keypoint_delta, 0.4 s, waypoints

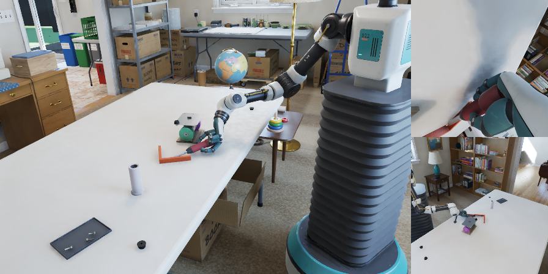R -45 645 1283, -87 27 -42, 49 59 -64, 23, tips 16 31 123, 23 67 125, 7 70 125, -10 43 56, -22 42 51. Base. Camera 682, -2 43 90, 100 4 0

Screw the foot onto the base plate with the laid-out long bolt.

R495499498507510490493492509t500516494i499492498m499490497r500500500l501499501 B500500500
